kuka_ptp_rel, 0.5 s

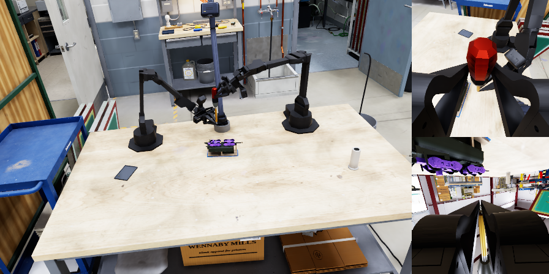R joints 99 10 131 -107 63 -38, 170 -48 142, 77 61 -19, -62 78 0, 2. L joints 73 -2 94 19 34 157, 175 -33 309, 7 -83 -55, -100 -8 0, 30. Camera 1719 -132 1003, -85 1 -52, 7 99 -9

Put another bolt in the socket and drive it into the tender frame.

R: PTP_REL {A1 -0.04, A2 0.01, A3 0.00, A4 0.04, A5 0.00, A6 -0.43}
R: GRIP(0.1)
L: PTP_REL {A1 -0.04, A2 0.00, A3 0.55, A4 0.48, A5 -0.80, A6 -0.62}
L: GRIP(20.3)
